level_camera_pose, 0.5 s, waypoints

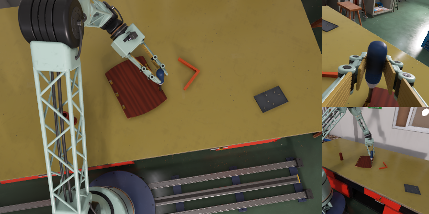R -13 1044 474, 67 46 -59, -66 0 -75, 35. Base. Camera 1235, -1 95 30, 100 1 0
R497761369567546441434500425035 B500500500

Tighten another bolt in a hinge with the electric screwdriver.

R497762369567546441434500425026
